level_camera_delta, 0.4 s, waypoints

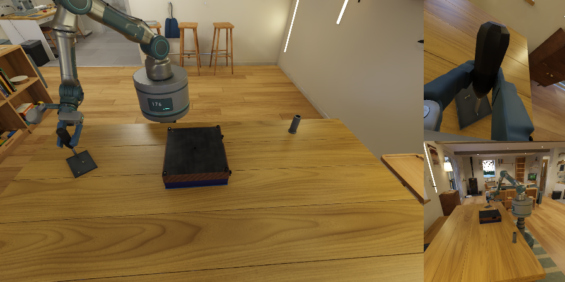R -619 566 599, 7 51 -86, -97 -16 -17, 31. Base. Camera 1467, 1 67 75, 100 -2 0

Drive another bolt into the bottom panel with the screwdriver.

R499503501500500500469 B500500500
